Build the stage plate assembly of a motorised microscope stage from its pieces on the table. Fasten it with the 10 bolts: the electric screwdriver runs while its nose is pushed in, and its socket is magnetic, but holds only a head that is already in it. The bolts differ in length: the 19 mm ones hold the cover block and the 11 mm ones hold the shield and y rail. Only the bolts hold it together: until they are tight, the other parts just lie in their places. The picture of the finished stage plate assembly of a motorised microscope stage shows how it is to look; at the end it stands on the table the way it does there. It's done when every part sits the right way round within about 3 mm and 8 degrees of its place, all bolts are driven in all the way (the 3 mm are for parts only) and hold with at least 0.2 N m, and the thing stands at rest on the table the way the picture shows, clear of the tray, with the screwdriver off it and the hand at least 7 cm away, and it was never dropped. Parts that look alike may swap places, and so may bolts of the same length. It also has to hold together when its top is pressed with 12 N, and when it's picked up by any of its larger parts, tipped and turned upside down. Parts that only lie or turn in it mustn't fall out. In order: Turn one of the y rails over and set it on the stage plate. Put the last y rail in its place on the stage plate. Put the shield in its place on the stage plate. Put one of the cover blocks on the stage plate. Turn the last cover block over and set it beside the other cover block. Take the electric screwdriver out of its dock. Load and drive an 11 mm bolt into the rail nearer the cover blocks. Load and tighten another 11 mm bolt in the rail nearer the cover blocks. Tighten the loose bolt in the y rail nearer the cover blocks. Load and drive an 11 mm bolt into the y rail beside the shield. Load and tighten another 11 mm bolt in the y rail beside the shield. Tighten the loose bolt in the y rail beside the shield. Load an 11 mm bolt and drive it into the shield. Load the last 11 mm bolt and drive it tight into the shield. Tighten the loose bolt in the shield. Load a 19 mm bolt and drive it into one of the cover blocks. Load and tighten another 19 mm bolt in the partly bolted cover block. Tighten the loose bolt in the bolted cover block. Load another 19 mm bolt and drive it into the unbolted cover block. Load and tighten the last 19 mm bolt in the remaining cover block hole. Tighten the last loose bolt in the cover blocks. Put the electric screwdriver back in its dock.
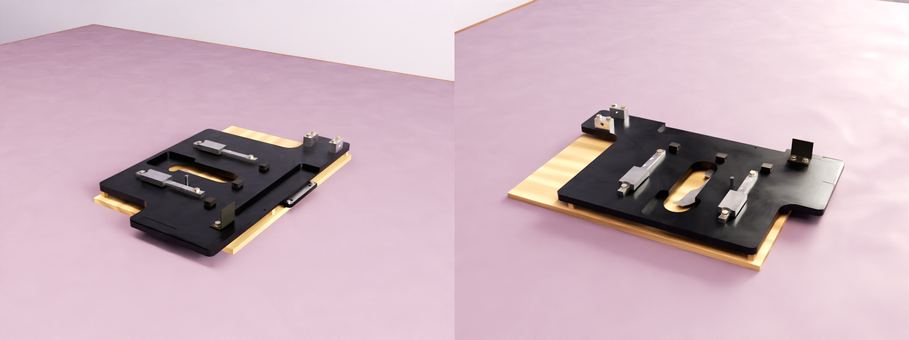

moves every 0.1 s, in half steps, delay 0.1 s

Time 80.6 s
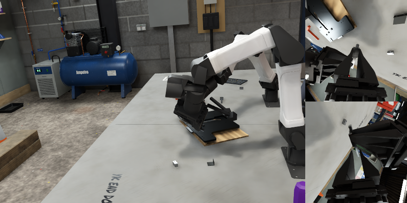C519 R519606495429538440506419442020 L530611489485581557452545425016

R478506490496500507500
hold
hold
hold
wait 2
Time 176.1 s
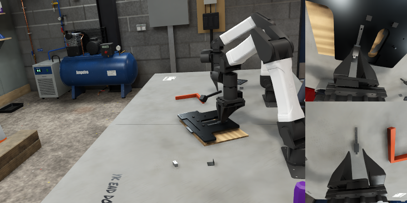C519 R579625627503600495401503510035 L562628539498600503465497594017

L506488507508498500500
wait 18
L504486507508500500500
L501482510508504500500
L501480510508506500500
hold
hold
hold
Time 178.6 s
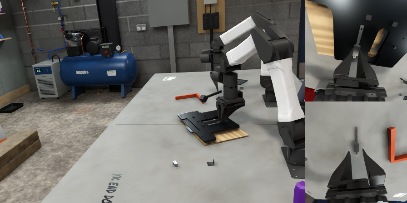C519 R579625627503600495401503510035 L562628539498600503466496594017

hold
hold
hold
hold
hold
hold
hold
hold
hold
hold
hold
hold
hold
hold
hold
hold
hold
L500486508506502500500
L499500504500502500500
L498514499496500499500
L498518499493500498500
L499518498
L499518498
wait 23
L500514500495500497515
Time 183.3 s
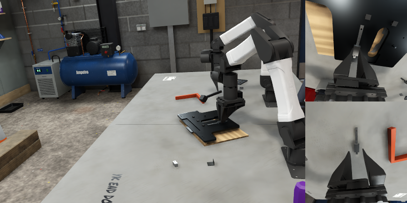C519 R579625627503600495401503510035 L562629539498600503466497594017

L498506501498500499511
L497496503500500500500
L497488503502500501500
L497488505
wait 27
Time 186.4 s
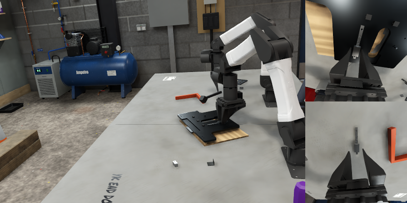C519 R579625627503600495401503510035 L562629539498600502466498594028

hold
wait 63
R506496492496500501492 L497488503502500501500
R506496492499488502500 L497468505505500503500
R507496489499470504500 L497446503507498502500
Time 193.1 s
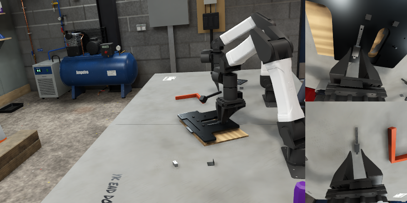C519 R579625627503600495401503510027 L562629539498600502466497594028

R514498485500448506500 L486422489507486504500
R523498485498426509500 L472404475509468503508
R530498481498408509500 L451418450507444504500
R534500481497396509500 L435448422506418505500
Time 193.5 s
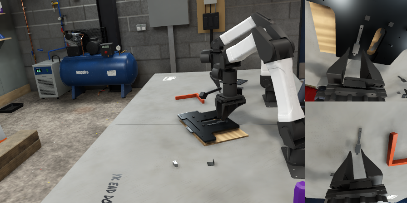C519 R580625626503600495400502492027 L560623538498600504462496592036

R534500488497388511500 L426478399501402502500
R531500493497382511500 L429494390500392500500
R529500500497380511500 L437500387500390500500
R526500505497378511500 L447502386500388500500
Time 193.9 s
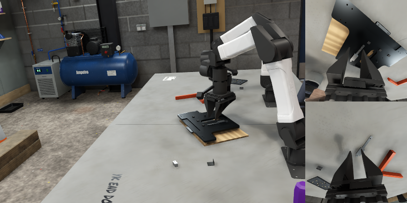C519 R585625625503600495414500450027 L549619527496600504429494570036

R523500508497378511500 L458504387500388500500
R520500511497376511500 L465500390501386502500
R515502514495376512500 L470496394503386503500
R509502516495376512500 L473494397504386505500
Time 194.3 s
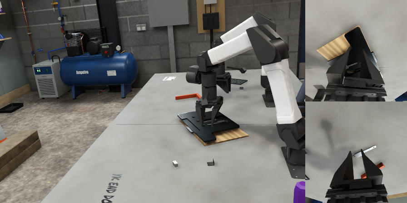C519 R588625625503600495449497414027 L542621512496600501404496528036

R503504518495378512500 L476496401504386505500
R497506518497378511500 L480498406502386506500
R491506517497378511500 L485502408502386506500
R487506519497378511500 L488504412502386506500
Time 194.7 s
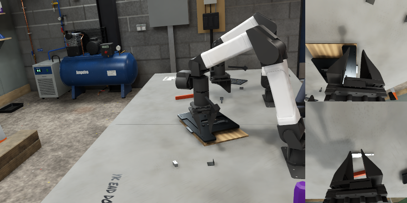C519 R589626628503600495498495400027 L537621497496600500403496478036

R480504518497378511500 L493502414502386508500
R476504518495378512500 L494500418502386508500
R472504512495378512500 L495496422503388510500
R469504509495380512500 L495496426503390510500
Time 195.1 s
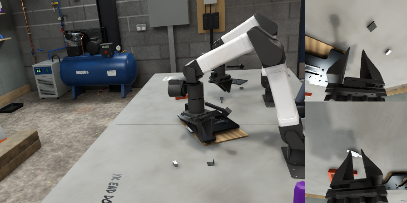C519 R588627630504600495546494412027 L536623485497600498425497434036

R468504503495386512500 L496498432500396508500
R466504500497394511500 L496502439500404508500
R468512497496404507500 L497504449500414506500
R472522496495416504500 L499504456500426506500
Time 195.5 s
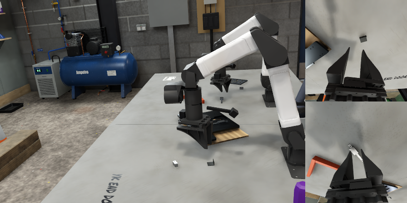C519 R584627631503600495582494443027 L535623474497600497462496408036

R478532496494434502500 L500502465500438506500
R484540496496452501500 L498498471498448507500
R491544497 L498496480498460507500
R494542495 L497496484498470507500
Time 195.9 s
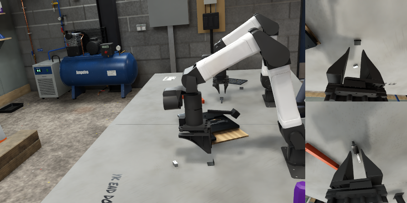C519 R582630631504600495594495468027 L535624469498600497489497401036

hold
hold
hold
hold
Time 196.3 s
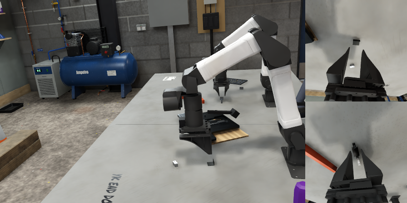C519 R582632632504600495596495472027 L535624469498600497497496400036

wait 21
R503518495499498498500
R503524497503500497500
R504528499
R504528499
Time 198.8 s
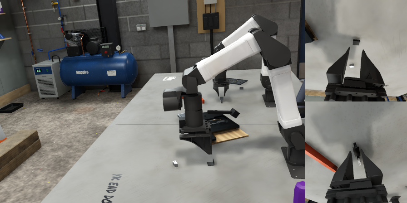C519 R581633632503600495596496473027 L535624469498600497498496400036

R504524499
R502520501
R502520501
R504520501
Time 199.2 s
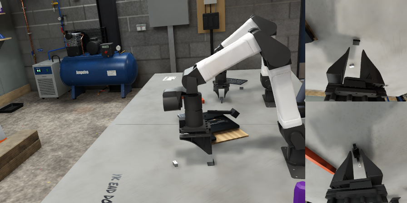C519 R581635631504600495596495473027 L535624469498600497498496400036

hold
hold
hold
hold
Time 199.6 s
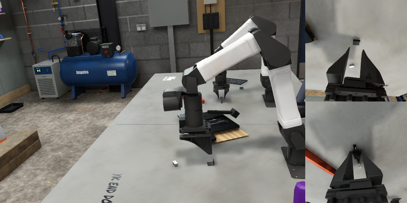C519 R581636631503600495596496473027 L535624469498600497498496400036

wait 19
R506512500503502497486
hold
hold
R506510500503502497495
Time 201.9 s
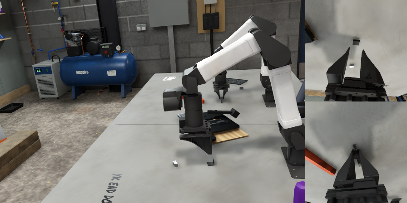C519 R581636631503600495596496473017 L535624469498600497498496400036

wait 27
R501484504502502499500
R494454508503502503500
R482432495502512501500
R465416475504524499500
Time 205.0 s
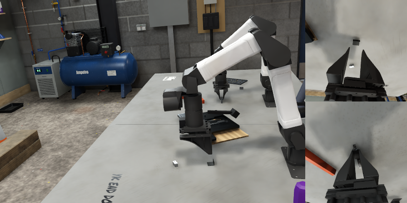C519 R581636631504600495596495473016 L535624468498600496498496400036

R443414444504542499500
R433428409503560495500
R440450384500574487500
R449466371499586484500
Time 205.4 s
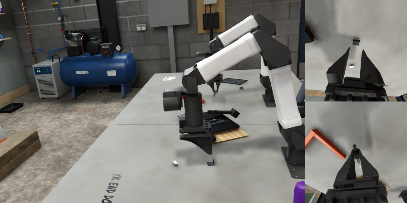C519 R571623624499600496592500461016 L535624468498600496498496400036

R454474361501590483500
R458476354502592485500
R463480348504592486500
R474486343504590486500
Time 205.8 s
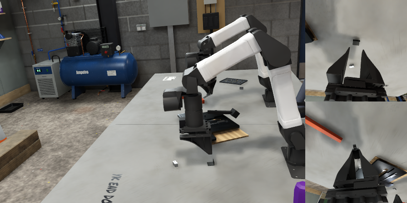C519 R561620606502600496575496434016 L535624468498600496498496400036

R484490342504586486500
R492494342507584488500
R498498348507578488500
R503504359507572488500
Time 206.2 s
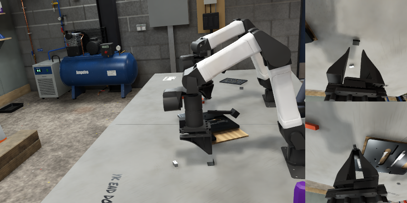C519 R556618584503600496550495414016 L535624468498600496498496400036

R508524387505562488500
R511548417505550490500
R510562451
R505566474505526494500
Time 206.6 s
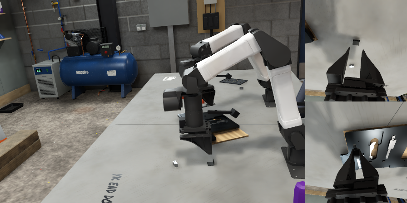C519 R556620568505600497528495404016 L535624468498600496498496400036

R500564487
R500556494503510497500
R498546494
hold
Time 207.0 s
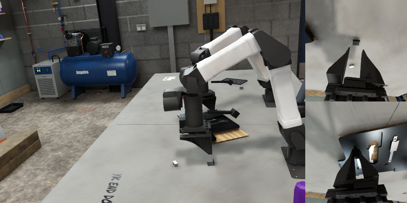C519 R557626566506600497521496402016 L535624468498600496498496400036

hold
hold
hold
hold
